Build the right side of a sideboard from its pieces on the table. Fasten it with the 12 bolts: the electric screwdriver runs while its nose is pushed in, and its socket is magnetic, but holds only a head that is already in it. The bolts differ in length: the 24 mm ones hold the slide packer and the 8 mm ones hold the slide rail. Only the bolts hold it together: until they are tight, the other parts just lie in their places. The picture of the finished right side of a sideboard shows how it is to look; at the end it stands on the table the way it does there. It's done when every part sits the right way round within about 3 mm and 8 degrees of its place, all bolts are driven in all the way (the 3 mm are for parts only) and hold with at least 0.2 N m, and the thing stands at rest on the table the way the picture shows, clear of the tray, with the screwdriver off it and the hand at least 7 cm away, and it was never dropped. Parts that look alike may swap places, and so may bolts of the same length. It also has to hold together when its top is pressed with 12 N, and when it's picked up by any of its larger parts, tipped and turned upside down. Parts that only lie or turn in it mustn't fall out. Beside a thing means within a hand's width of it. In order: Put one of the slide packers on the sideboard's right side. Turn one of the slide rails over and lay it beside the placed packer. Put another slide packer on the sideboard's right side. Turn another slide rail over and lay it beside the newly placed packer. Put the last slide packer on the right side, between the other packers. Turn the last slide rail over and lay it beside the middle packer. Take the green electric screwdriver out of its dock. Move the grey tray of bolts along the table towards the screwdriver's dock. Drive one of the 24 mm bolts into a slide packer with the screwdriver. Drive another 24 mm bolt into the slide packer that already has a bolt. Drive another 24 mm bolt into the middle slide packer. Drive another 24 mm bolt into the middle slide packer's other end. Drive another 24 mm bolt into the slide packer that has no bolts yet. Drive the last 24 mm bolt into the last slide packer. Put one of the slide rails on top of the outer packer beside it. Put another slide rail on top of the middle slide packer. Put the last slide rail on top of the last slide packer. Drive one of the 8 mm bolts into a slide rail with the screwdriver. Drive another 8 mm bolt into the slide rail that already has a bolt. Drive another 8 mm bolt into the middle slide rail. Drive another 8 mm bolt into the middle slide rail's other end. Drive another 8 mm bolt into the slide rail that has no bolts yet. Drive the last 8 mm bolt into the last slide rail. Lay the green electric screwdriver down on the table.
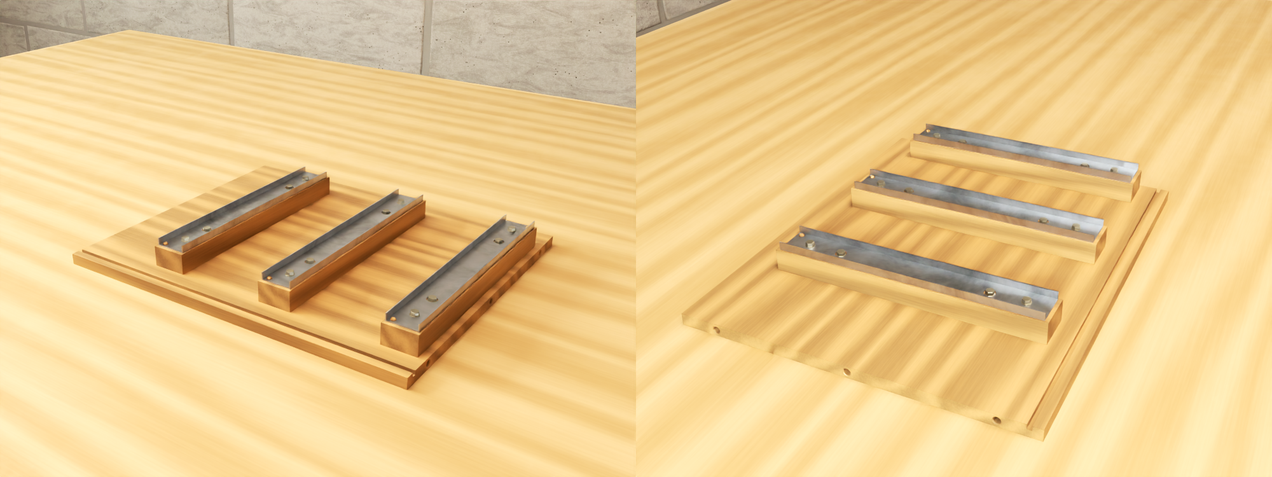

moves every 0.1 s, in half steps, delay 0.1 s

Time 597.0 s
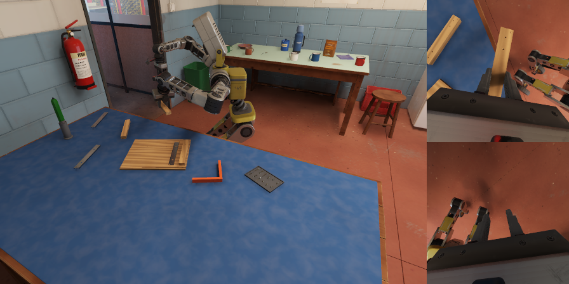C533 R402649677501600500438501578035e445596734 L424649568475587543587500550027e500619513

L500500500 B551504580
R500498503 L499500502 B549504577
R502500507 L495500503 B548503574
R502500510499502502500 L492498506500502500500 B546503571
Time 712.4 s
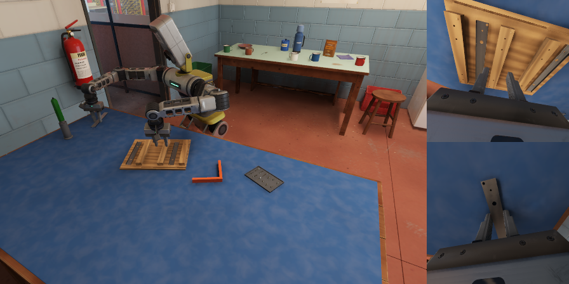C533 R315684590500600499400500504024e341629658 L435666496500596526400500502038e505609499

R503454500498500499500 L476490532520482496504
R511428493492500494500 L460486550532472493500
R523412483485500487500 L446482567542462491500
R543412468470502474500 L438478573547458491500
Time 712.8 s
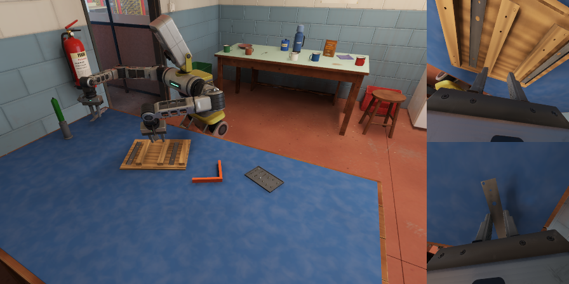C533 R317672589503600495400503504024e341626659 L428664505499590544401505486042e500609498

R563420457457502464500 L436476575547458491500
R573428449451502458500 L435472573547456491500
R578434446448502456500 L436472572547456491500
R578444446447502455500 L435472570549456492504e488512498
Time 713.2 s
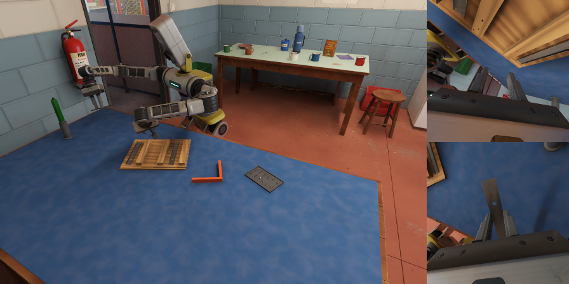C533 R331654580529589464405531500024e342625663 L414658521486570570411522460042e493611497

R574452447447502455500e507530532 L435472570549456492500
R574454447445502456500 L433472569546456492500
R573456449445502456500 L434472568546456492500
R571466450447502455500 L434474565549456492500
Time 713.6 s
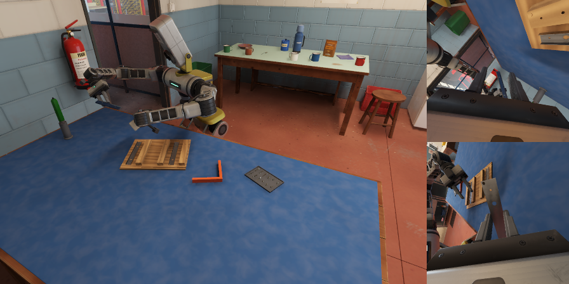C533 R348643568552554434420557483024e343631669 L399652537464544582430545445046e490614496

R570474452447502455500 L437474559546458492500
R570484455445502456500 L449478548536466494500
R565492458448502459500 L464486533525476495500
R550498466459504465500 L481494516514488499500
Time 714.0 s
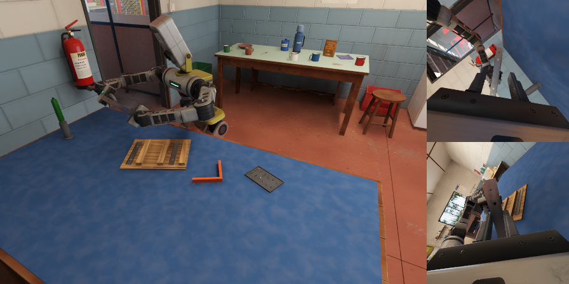C533 R363638558562505421441569458024e345645671 L387647549443522579448566445046e488619495

R534498476470502474500 L495498506504496501500
R518498489485500487500
R505500497495500496500 L500500500
hold
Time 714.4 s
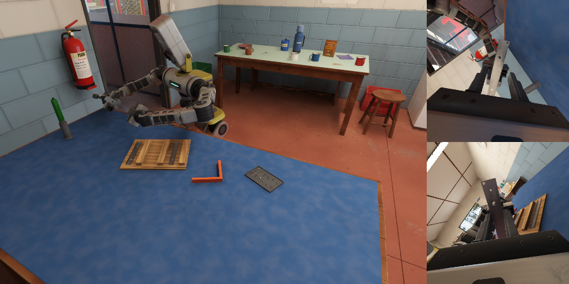C533 R369638554559481422451569446024e349659667 L385646550440519578451568446046e488621495

hold
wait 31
L495500506
L486500514
L478502523500498500496
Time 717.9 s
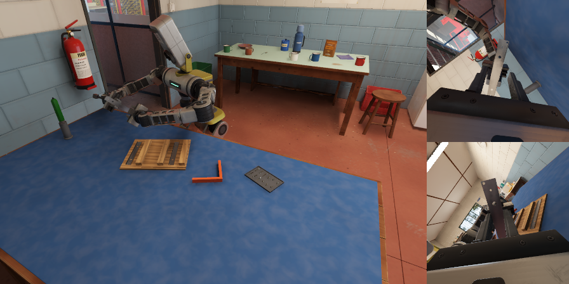C533 R369638554560481422451569446024e349659667 L385646550441519578450568446046e487621495

L473504529
L474506530500500500495
L478506526
L486504520
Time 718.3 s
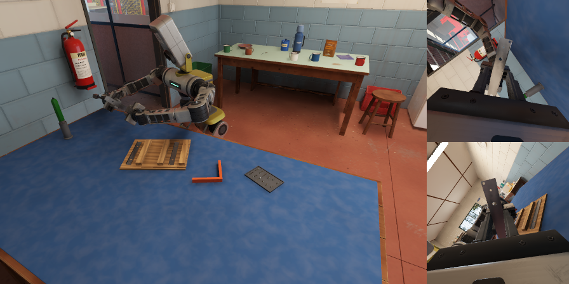C533 R369638554560481422451569446024e349659667 L379647556440519578451568446037e481621496

hold
hold
hold
L500500500500500500495
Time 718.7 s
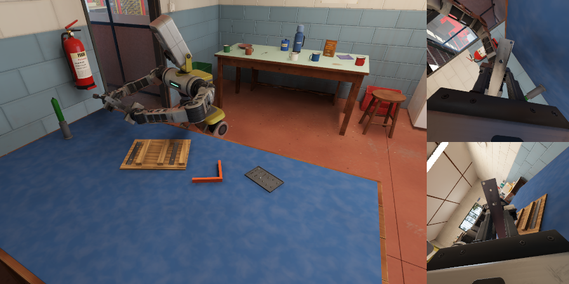C533 R369638554560481422451569446024e349659667 L378648559440519578451568446037e478622496

hold
hold
hold
L498500499500500500468
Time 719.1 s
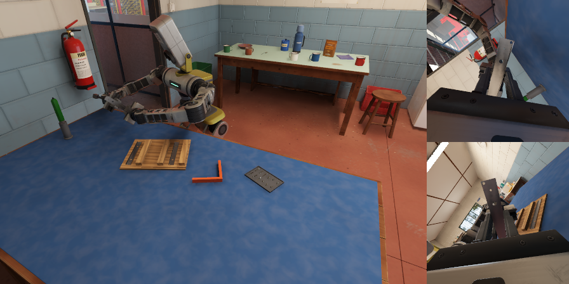C533 R369638554560481422451569446024e349659667 L378648559440519578451568446032e478622496

hold
hold
hold
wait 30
R500502500500500500520
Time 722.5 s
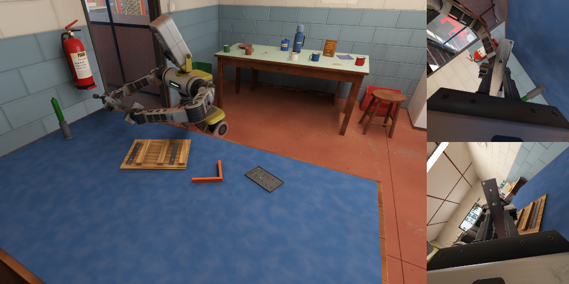C533 R369638554559481422451568446024e349659667 L378648559440519578451568446024e478622496

R501500498e496494502
R499500502
R486504517
R472510536502500501500
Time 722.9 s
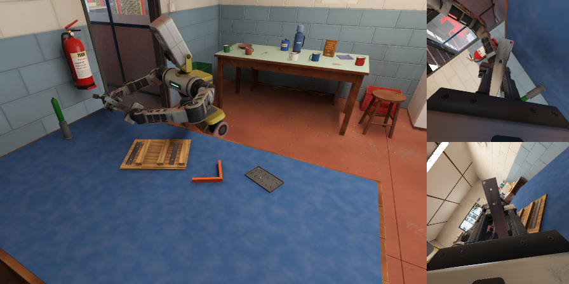C533 R369638554560481422451568446044e349658667 L377648559440519578451568446024e478622496

R458514556507502511500
R454516566513502524500 L504498495
R463518558523504541500 L516496482
R472516545528506553500 L530496465496504502500
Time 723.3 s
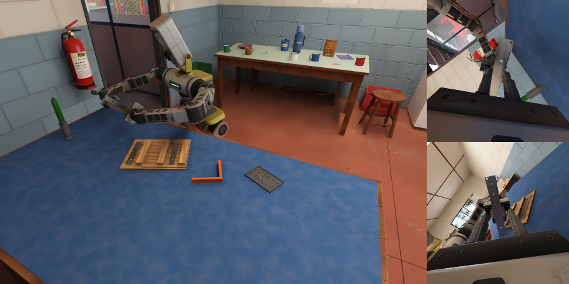C533 R360641567560495420441565452044e350653677 L378648558440519578451568446024e478622496

R475514539532506558500 L544506448479518503500
R475516539533506560500 L552518436461532503500
R473514540532504558500 L553526435451540503500
R471512541532504558500 L552532436446542501500
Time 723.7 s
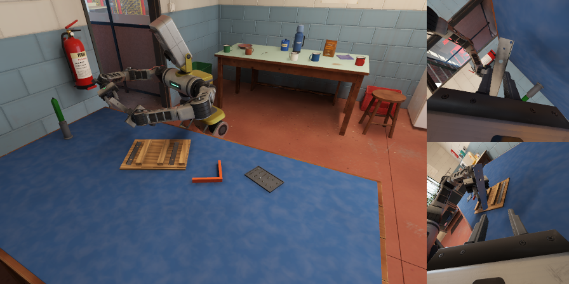C533 R354645576548538421415542468044e350639685 L388650546452533581440556442024e484617496

R469512542532506558500 L552534436446542501500
R469510542530506554500 L553534432445544503500
R474508533525506545500 L553534429445544503500e492466509
R481506523518504531500 L551534428445544503500
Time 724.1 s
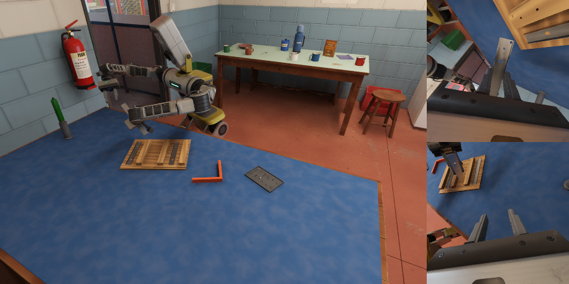C533 R348647585522570432403509478044e350632688 L400657531476565573421531447024e484610497

R490502512508502515500 L549532427446544504500
R497500503502500504500 L549530427446544504500
L548528425445542503500
L546526424445542503500
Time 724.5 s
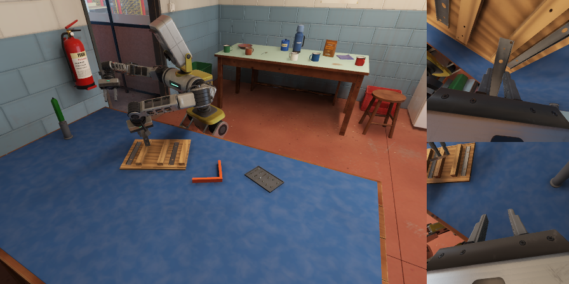C533 R346647587513576436402500480044e350631688 L412664513495591542405509470024e485604499

L546526424446544504500e525480508
L541522427449542504500e531492503
L534514442459532502500
L522510461470522501500e523508498
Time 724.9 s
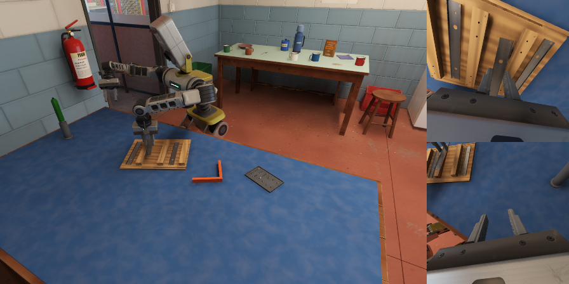C533 R346647587514576436402500480044e350631688 L421669498500600507400500498024e492602500

L511506481484512500500
hold
hold
hold
hold
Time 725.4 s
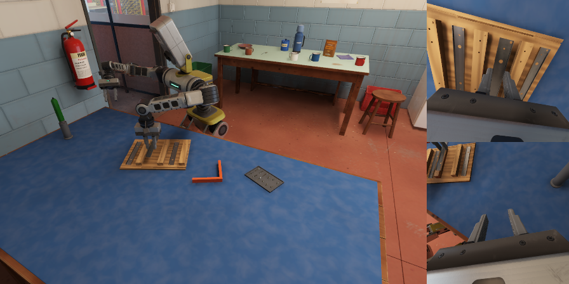C533 R346647587514576436402500480044e350631688 L422670495500600500400500503024e493603500

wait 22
L500508500
L498524499
L500538500
L500544500
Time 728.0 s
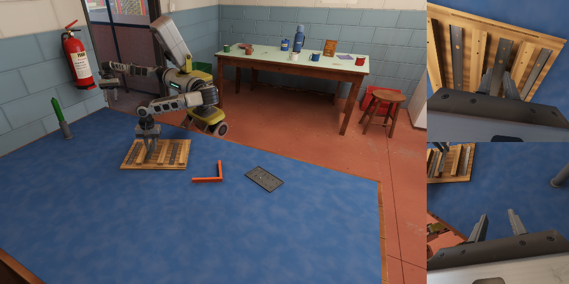C533 R346647587514576436402500480044e350631688 L422673495501600500400501503024e493604499

L500540500
L500532500
L500520500
L500508500499500502500
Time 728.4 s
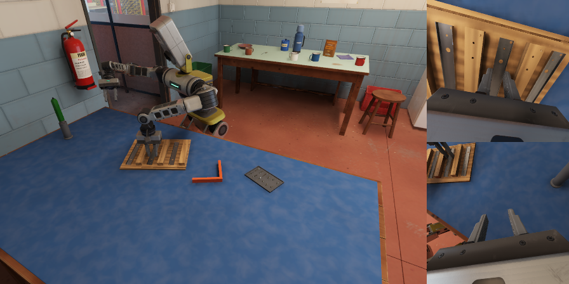C533 R346647587514576436402500480044e350631688 L422681495500600500400500503024e492607498

hold
hold
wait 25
L500506500500500500515
L500506500500500500511
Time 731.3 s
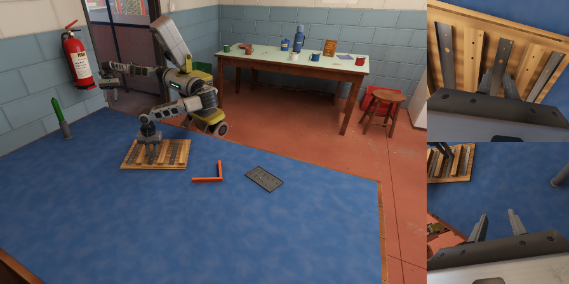C533 R346647587514576436402500480044e350631688 L422681495500600500400500503024e492607498

hold
hold
L500490500
L500476500
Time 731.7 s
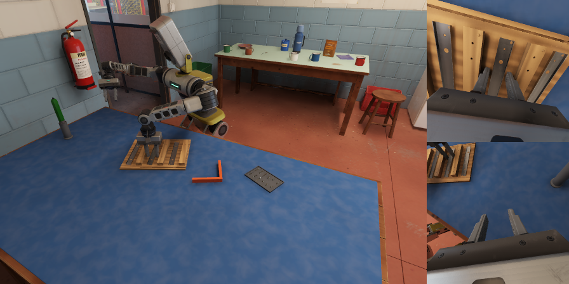C533 R346647587514576436402500480044e350631688 L422682495500600500400500503035e492607498

L500454500
L499434502
L499424510
L502422523
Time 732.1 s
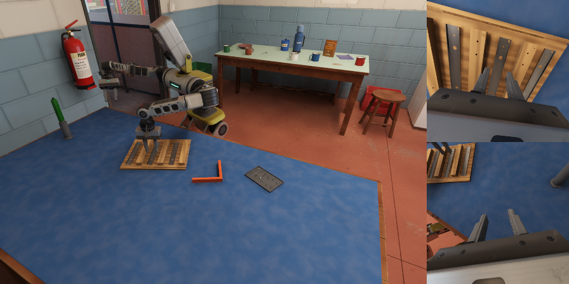C533 R346647587514576436402500480044e350631688 L422670495500600500400500503035e494603499

L503424534
L500430540
L500442537
L499456528
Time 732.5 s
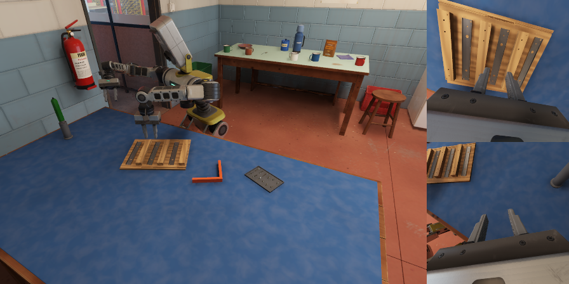C533 R346647587514576436402500480044e350631688 L422656502500600499400500503035e495599501

L499474517
L499490507
hold
hold
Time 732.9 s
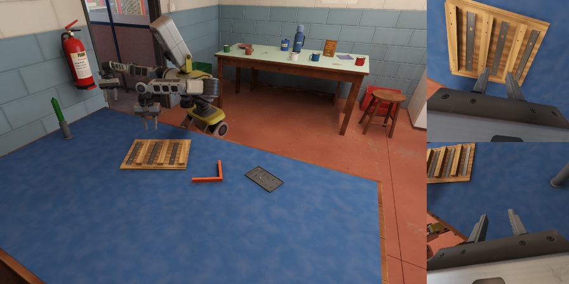C533 R346647587514576436402500480044e350631688 L422649506500600500400500503035e494596503

hold
B498500498
R499500507 L493502502 B492500489
R496500523500504500500 L479500509500504500500 B483500474
R491500542500510500500 L464498517500510500500 B473501459
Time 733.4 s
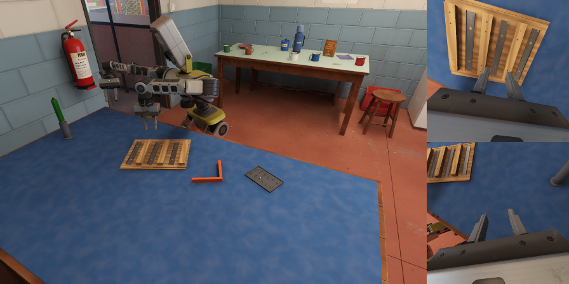C533 R346647589513576436402500481044e352631691 L421650507500600500400500504035e493596503

R491500550500512500500 L456498523500512500500 B464502447
R494498547500512500500 L461500524500512500500 B458502438
R498498543500510500500 L468500522500510500500 B454503432
R498500533500506500500 L475500520499508502500 B453503429
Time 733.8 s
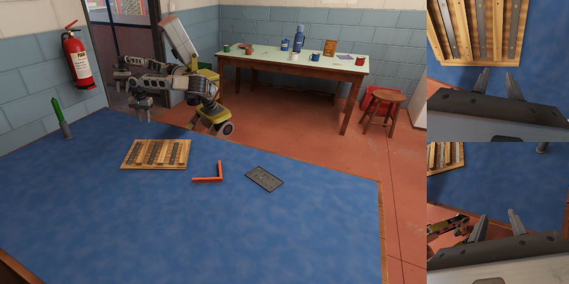C533 R354647626498576435400501504044e384629724 L408650529500600500404500527035e478594511

R502500520500504500500 L486498514 B453503430
R500500506 L495500503 B456503434
R499500492502498501500 L504502493 B461503442
R495500478502494501500 L513502482500496500500 B469502452
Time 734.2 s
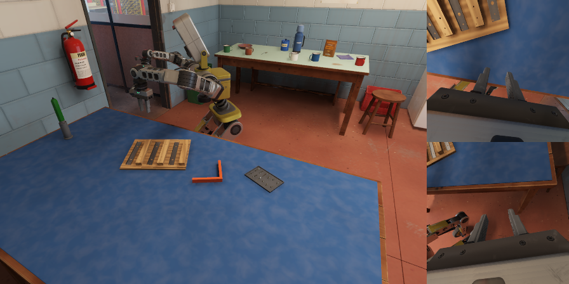C533 R376647666481576437404501529044e430628753 L404649559500600499414500550035e468594524

R492502467500492500500 L521500473501492498500 B477501465
R488502458501490498500e456506478 L524500465501490498500 B487500480
R486500451501490498500 L529502459500488500500 B497500492
R487502457500492500500 L524502465500490500500 B507500490
